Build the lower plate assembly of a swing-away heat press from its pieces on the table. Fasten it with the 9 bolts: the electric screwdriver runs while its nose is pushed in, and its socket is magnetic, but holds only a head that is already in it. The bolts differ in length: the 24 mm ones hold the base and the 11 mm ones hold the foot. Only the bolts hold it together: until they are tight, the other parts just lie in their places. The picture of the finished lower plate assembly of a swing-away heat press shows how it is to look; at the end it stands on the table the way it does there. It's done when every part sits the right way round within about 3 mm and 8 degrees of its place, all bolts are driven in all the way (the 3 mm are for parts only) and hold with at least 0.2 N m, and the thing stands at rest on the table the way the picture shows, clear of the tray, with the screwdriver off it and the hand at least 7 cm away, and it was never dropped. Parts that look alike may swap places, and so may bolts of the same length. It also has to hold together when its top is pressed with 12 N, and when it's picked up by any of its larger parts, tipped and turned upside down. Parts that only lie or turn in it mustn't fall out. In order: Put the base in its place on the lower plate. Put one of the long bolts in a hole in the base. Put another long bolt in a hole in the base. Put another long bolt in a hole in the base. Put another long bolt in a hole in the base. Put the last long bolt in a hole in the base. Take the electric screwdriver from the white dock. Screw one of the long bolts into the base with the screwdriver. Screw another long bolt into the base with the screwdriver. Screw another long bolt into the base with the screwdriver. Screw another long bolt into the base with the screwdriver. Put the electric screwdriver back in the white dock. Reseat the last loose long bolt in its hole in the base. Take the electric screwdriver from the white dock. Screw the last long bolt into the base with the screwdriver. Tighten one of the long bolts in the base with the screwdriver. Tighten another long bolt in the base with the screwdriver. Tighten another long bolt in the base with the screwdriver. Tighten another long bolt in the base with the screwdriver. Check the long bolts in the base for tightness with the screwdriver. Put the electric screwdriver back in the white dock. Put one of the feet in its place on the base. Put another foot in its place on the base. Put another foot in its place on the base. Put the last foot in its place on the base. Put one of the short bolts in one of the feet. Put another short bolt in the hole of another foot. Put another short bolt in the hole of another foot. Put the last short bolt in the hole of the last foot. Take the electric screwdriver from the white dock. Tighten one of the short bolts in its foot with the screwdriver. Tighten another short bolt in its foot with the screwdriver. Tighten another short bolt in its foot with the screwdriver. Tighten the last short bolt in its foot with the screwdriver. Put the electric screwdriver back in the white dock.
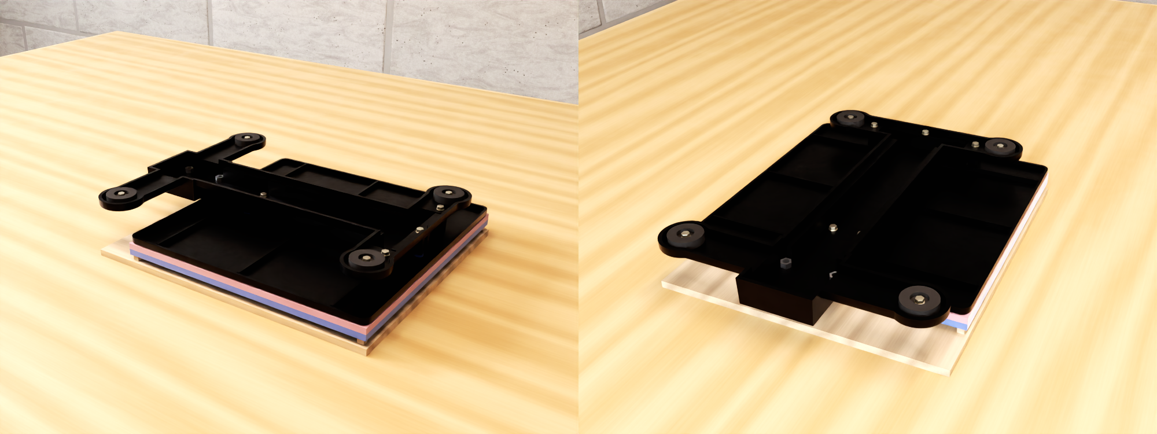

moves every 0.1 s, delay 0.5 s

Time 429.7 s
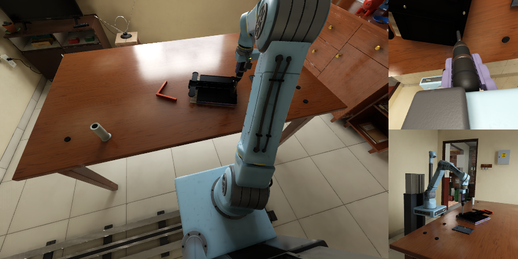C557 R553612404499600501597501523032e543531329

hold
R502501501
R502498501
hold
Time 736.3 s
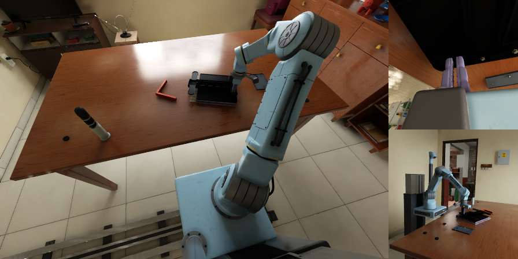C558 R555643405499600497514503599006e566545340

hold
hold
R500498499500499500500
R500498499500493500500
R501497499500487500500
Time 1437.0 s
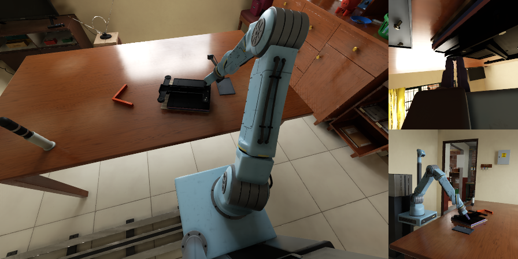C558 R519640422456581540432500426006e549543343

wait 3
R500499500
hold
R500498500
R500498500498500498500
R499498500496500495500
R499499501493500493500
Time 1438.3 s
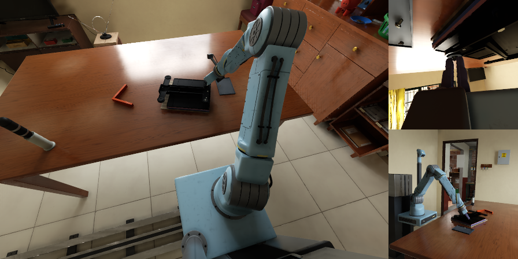C558 R519639422460584536432500426006e545542342

R499499501489500488500
R499501501489500488500
R499501501489500488500
R498500501489500487500
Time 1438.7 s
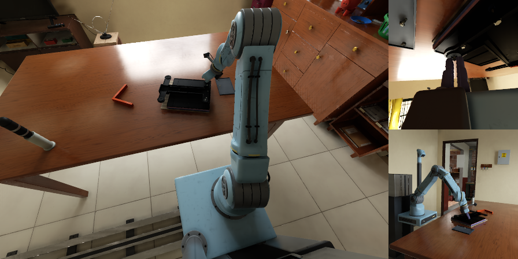C558 R519639422473594523433499426006e531543344

R498500501489500487500
R499501501489500488500
R500501501490500489500
R499501501490500489500
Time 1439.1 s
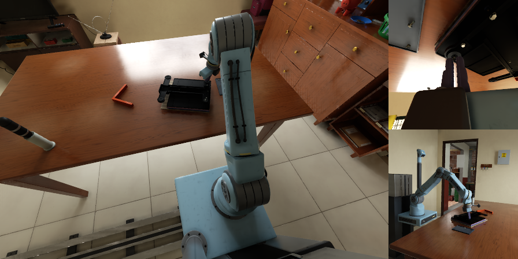C558 R519639423488599510433499426006e520548347

R499501500491500489500
R499501500491500490500
R499500500492500492500
R499501501494500494500
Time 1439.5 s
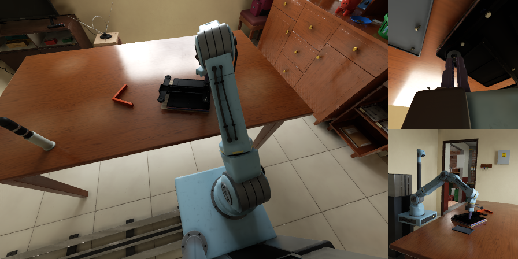C558 R518639423506600494432499426006e512556351

hold
R501501500499500499500
hold
hold
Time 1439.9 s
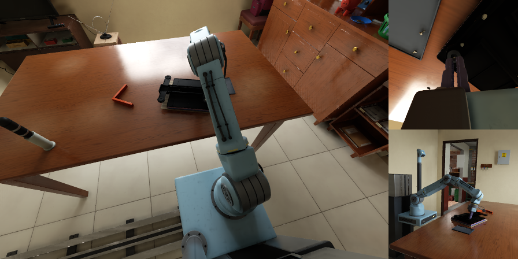C558 R518639423522595479432499426006e508565356

hold
hold
hold
hold
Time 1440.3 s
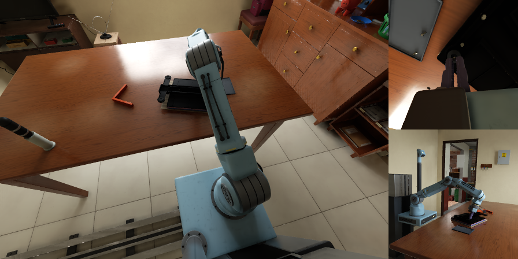C558 R518639423523595478432499426006e507567357

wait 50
R501500501499500501500
hold
hold
hold
hold
hold
hold
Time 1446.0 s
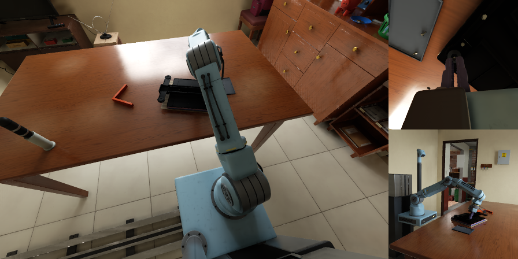C558 R518639423522595477432498426006e508568357

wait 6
R500501500
R500503500
R500503500
R500502500
hold
hold
hold
hold
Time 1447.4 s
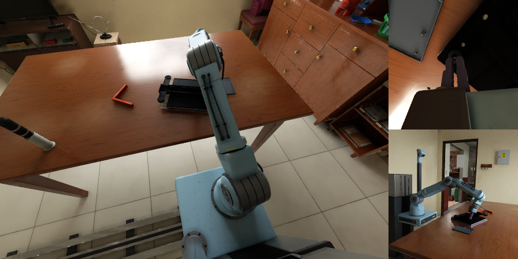C557 R518640424523595477432498426006e507568358

hold
hold
hold
hold
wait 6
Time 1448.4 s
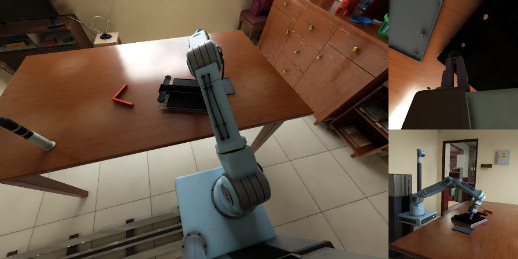C557 R518640424523595477432498426006e507568358

hold
hold
hold
hold
hold
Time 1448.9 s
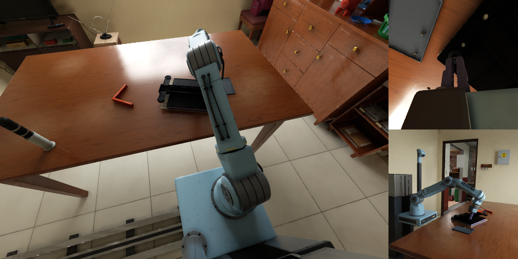C557 R518640424523595477432498426006e507568358

hold
hold
hold
hold
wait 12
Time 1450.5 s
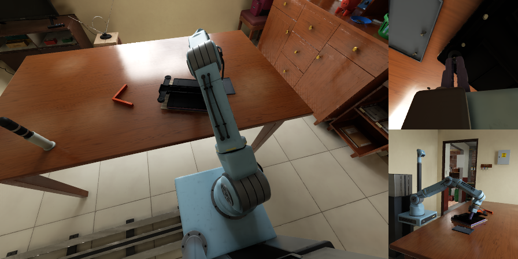C557 R518640424523595477432498426006e507568358

hold
hold
hold
hold
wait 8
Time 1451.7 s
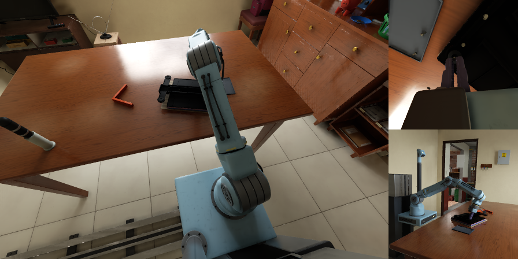C557 R518640424523595477432498426006e507568358

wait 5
R500501500
R500500500
R500499500
R500498500
hold
hold
hold
hold
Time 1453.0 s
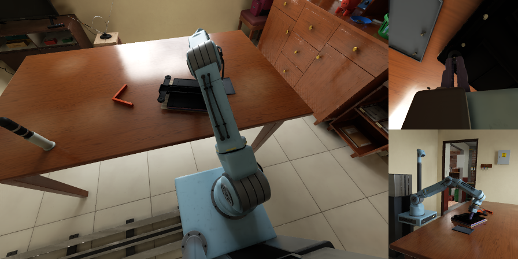C558 R518639423522595477432498426006e507568357

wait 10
R500500499
R500500499499500499500
hold
hold
hold
hold
hold
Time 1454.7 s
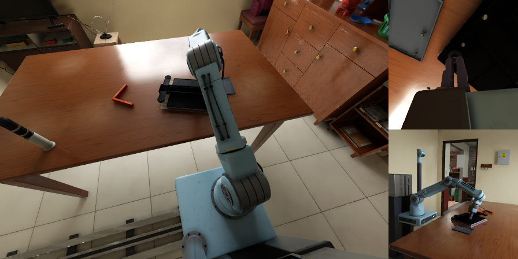C557 R518639423523594477432498426006e507568357

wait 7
R501501500
R501502500
R500503500
hold
hold
hold
